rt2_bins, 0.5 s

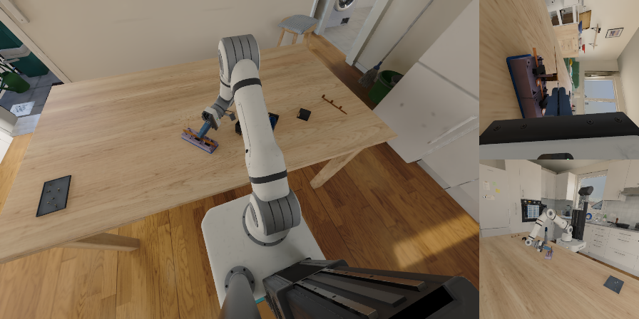R 489 126 818, -61 76 -22, -14 18 97, 1. Base. Camera -13 126 1397, 48 -18 -86, -35 -94 0

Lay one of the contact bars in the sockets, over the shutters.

0 128 128 129 128 128 128 232 128 128 128
